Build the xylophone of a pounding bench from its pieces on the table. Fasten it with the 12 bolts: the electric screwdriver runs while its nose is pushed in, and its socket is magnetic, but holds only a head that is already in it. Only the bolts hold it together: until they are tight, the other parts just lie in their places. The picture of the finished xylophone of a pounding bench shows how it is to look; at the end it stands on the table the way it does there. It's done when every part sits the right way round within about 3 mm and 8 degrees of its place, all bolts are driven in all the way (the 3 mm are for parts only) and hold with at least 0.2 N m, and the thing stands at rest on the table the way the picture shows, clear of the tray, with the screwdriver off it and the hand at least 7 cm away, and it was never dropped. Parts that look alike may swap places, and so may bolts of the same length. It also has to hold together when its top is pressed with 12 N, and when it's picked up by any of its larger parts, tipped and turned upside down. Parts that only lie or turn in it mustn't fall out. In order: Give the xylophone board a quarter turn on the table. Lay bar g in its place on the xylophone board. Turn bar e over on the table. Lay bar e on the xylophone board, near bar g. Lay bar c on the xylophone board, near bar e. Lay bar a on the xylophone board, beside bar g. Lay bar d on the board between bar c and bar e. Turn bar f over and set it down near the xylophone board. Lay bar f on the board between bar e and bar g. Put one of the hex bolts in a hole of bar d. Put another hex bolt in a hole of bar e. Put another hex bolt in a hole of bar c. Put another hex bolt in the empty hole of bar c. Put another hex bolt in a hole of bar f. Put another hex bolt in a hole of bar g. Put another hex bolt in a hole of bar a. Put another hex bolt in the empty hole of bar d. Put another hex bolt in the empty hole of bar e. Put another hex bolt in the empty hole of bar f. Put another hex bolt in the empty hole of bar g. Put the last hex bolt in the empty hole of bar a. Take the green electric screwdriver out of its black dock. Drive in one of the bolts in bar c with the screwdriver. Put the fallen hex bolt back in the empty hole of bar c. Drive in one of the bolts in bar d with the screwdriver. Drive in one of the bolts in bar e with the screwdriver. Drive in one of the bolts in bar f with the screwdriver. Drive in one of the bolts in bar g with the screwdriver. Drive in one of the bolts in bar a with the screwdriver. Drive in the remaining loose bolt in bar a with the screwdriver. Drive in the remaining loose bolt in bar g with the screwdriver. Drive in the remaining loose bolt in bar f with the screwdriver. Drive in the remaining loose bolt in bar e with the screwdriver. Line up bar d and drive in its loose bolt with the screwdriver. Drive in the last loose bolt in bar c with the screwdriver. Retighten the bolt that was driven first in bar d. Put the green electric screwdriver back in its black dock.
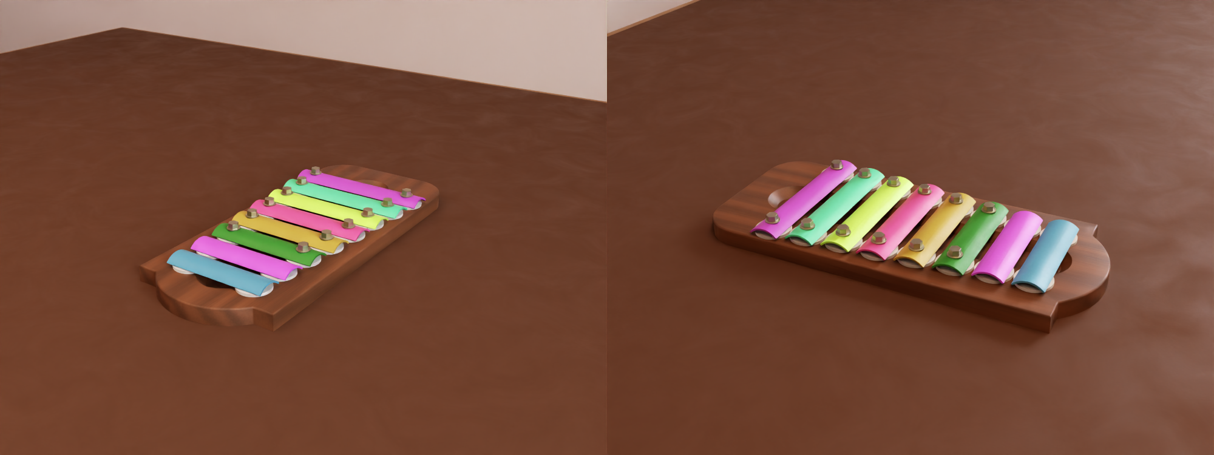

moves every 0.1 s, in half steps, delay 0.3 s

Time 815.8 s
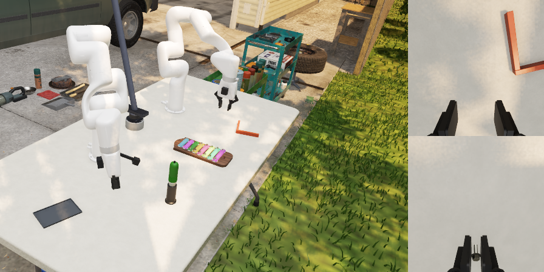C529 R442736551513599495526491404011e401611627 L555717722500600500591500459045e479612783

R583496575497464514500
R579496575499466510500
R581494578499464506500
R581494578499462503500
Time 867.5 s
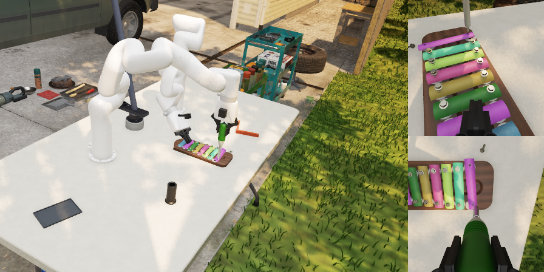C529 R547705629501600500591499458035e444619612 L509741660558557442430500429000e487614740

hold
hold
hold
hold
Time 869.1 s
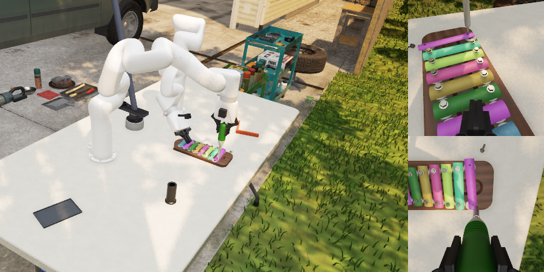C529 R547705629501600500591499458035e444619612 L509741660558557442430500429000e487614740

hold
hold
hold
hold
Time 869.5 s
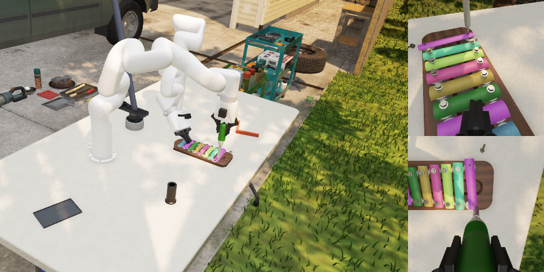C529 R547705629501600500591499458035e444619612 L509741660558557442430500429000e487614740

hold
hold
hold
hold
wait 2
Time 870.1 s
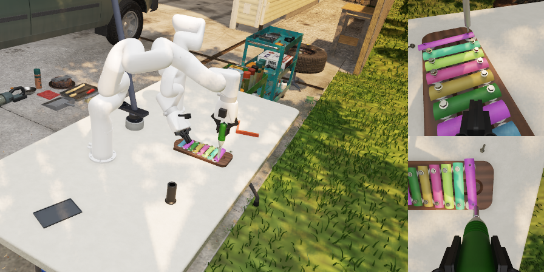C529 R547705629501600500591499458035e444619612 L509741660558557442430500429000e487614740

hold
hold
hold
hold
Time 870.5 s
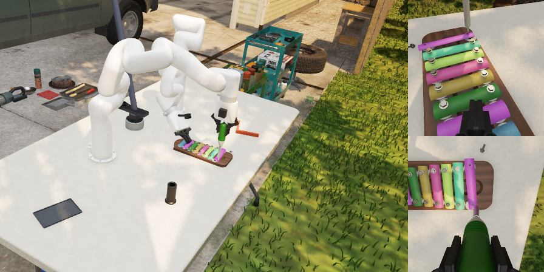C529 R547705629501600500591499458035e444619612 L509741660558557442430500429000e487614740

hold
hold
hold
hold
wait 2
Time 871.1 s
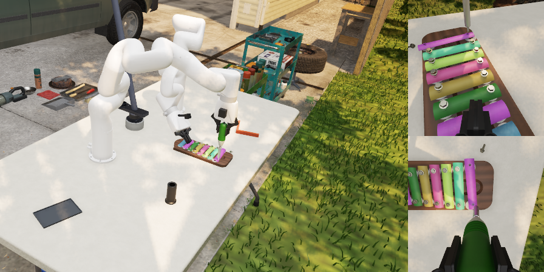C529 R547705629501600500591499458035e444619612 L509741660558557442430500429000e487614740

hold
hold
hold
hold
hold
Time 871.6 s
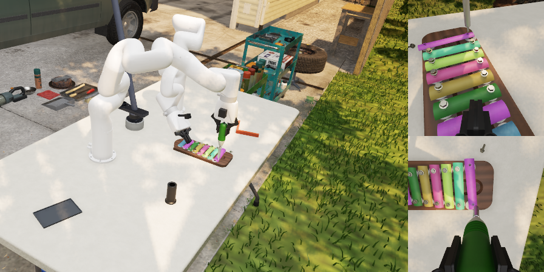C529 R547705629501600500591499458035e444619612 L509741660558557442430500429000e487614740

hold
hold
hold
hold
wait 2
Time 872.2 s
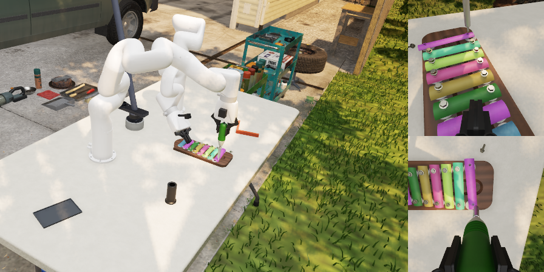C529 R547705629501600500591499458035e444619612 L509741660558557442430500429000e487614740

hold
hold
hold
hold
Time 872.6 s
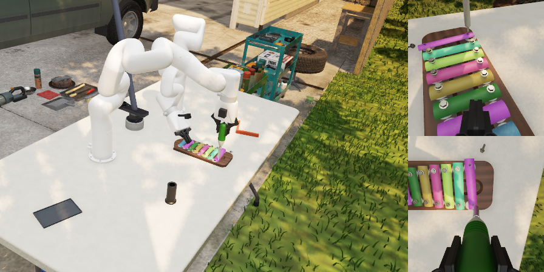C529 R547705629501600500591499458035e444619612 L509741660558557442430500429000e487614740

hold
hold
hold
hold
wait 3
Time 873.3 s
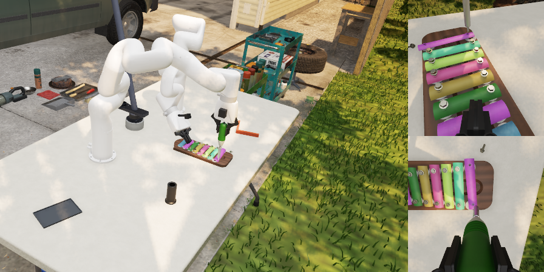C529 R547705629501600500591499458035e444619612 L509741660558557442430500429000e487614740

hold
hold
hold
hold
hold
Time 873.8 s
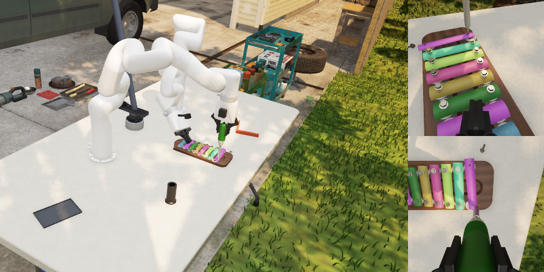C529 R547705629501600500591499458035e444619612 L509741660558557442430500429000e487614740

hold
hold
hold
hold
hold
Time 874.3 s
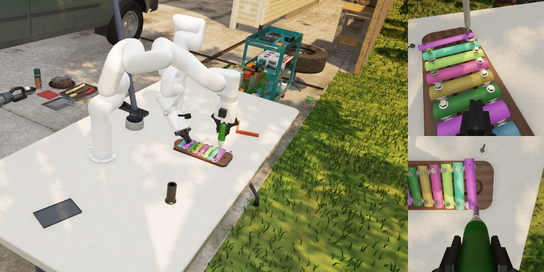C529 R547705629501600500591499458035e444619612 L509741660558557442430500429000e487614740

hold
hold
hold
hold
hold
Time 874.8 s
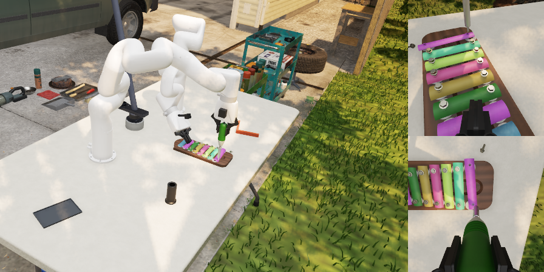C529 R547705629501600500591499458035e444619612 L509741660558557442430500429000e487614740

hold
hold
hold
hold
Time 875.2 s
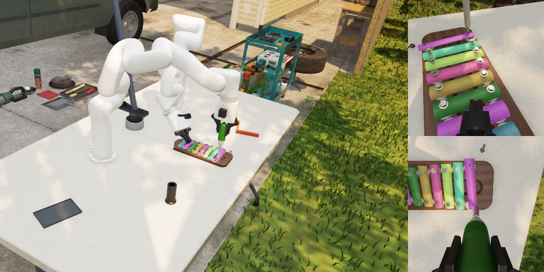C529 R547705629501600500591499458035e444619612 L509741660558557442430500429000e487614740

hold
hold
hold
hold
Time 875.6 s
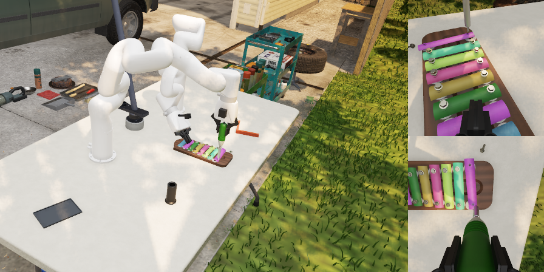C529 R547705629501600500591499458035e444619612 L509741660558557442430500429000e487614740

hold
hold
hold
hold
hold
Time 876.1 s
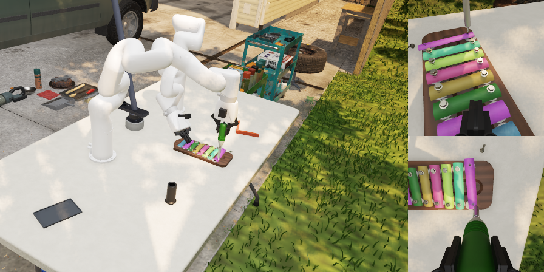C529 R547705629501600500591499458035e444619612 L509741660558557442430500429000e487614740

hold
hold
hold
hold
hold
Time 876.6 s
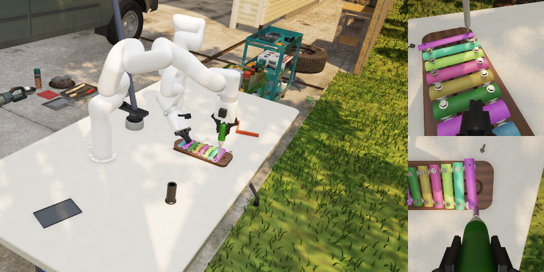C529 R547705629501600500591499458035e444619612 L509741660558557442430500429000e487614740

hold
hold
hold
hold
hold
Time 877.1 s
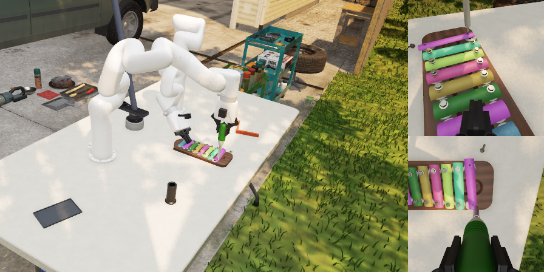C529 R547705629501600500591499458035e444619612 L509741660558557442430500429000e487614740

hold
hold
hold
hold
hold
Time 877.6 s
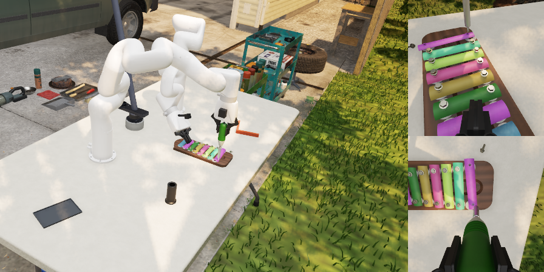C529 R547705629501600500591499458035e444619612 L509741660558557442430500429000e487614740

hold
hold
hold
hold
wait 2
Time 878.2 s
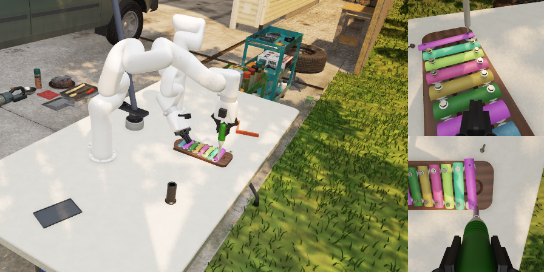C529 R547705629501600500591499458035e444619612 L509741660558557442430500429000e487614740

hold
hold
hold
hold
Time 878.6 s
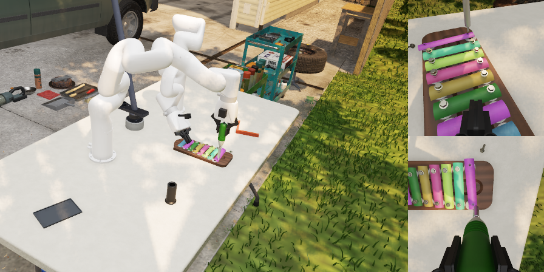C529 R547705629501600500591499458035e444619612 L509741660558557442430500429000e487614740

hold
hold
hold
hold
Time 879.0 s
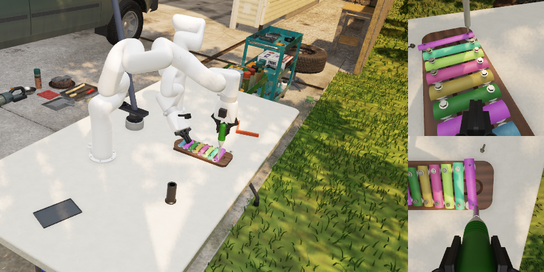C529 R547705629501600500591499458035e444619612 L509741660558557442430500429000e487614740

hold
hold
hold
hold
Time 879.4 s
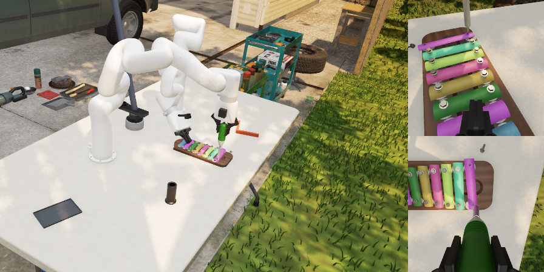C529 R547705629501600500591499458035e444619612 L509741660558557442430500429000e487614740

hold
hold
hold
hold
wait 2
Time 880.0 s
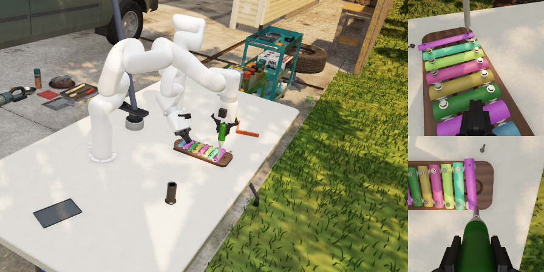C529 R547705629501600500591499458035e444619612 L509741660558557442430500429000e487614740

hold
hold
hold
hold
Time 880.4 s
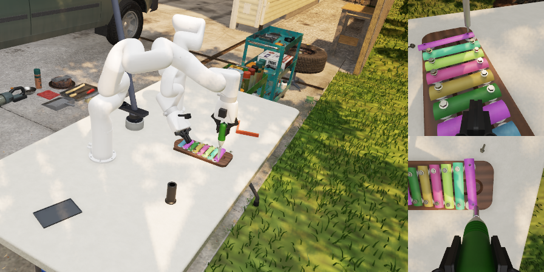C529 R547705629501600500591499458035e444619612 L509741660558557442430500429000e487614740

hold
hold
hold
hold
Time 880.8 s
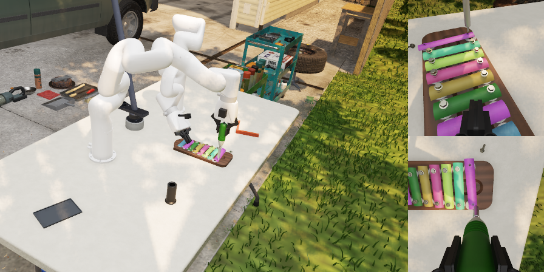C529 R547705629501600500591499458035e444619612 L509741660558557442430500429000e487614740

hold
hold
hold
hold
hold
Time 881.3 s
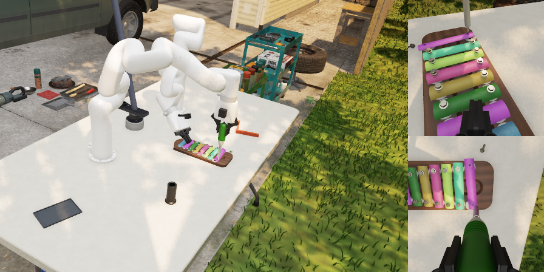C529 R547705629501600500591499458035e444619612 L509741660558557442430500429000e487614740

hold
hold
hold
hold
hold
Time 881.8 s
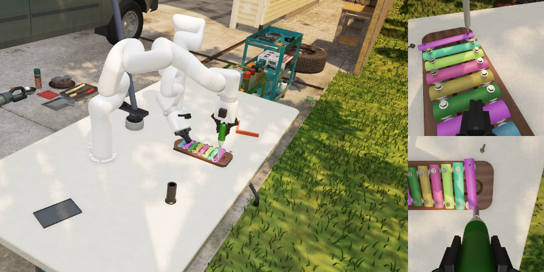C529 R547705629501600500591499458035e444619612 L509741660558557442430500429000e487614740

hold
hold
hold
hold
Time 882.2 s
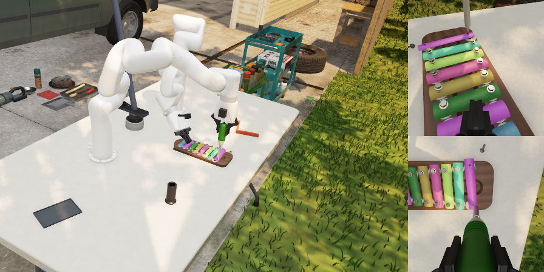C529 R547705629501600500591499458035e444619612 L509741660558557442430500429000e487614740

hold
hold
hold
hold
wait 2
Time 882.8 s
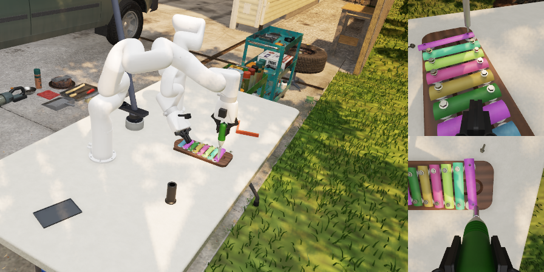C529 R547705629501600500591499458035e444619612 L509741660558557442430500429000e487614740

hold
hold
hold
hold
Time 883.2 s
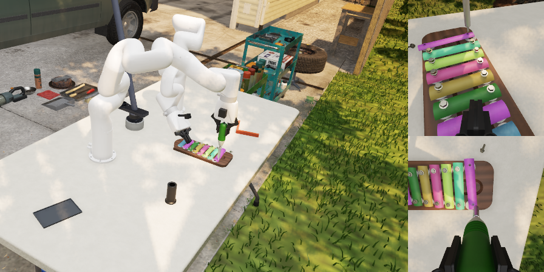C529 R547705629501600500591499458035e444619612 L509741660558557442430500429000e487614740

hold
hold
hold
hold
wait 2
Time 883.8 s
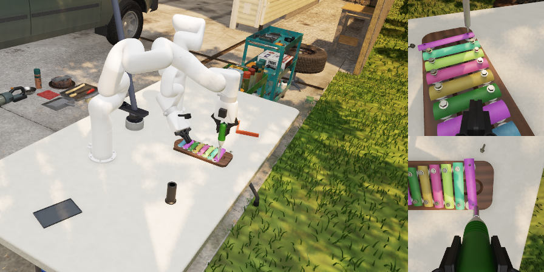C529 R547705629501600500591499458035e444619612 L509741660558557442430500429000e487614740

hold
hold
hold
hold
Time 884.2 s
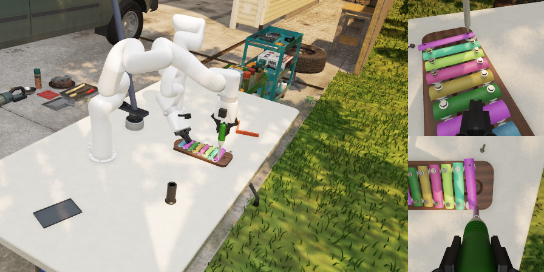C529 R547705629501600500591499458035e444619612 L509741660558557442430500429000e487614740

hold
hold
hold
hold
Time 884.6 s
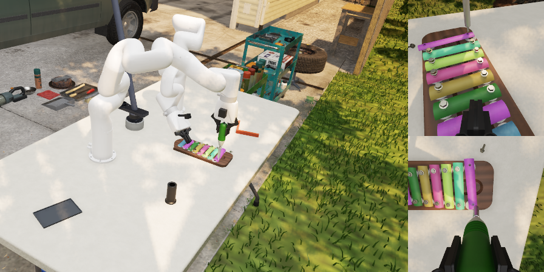C529 R547705629501600500591499458035e444619612 L509741660558557442430500429000e487614740

hold
hold
hold
hold
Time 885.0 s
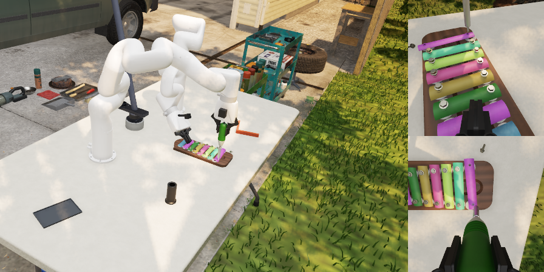C529 R547705629501600500591499458035e444619612 L509741660558557442430500429000e487614740

hold
hold
hold
hold
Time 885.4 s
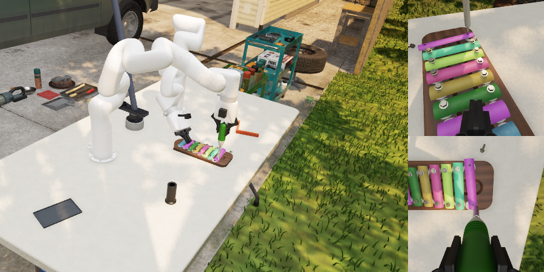C529 R547705629501600500591499458035e444619612 L509741660558557442430500429000e487614740

hold
hold
hold
hold
hold
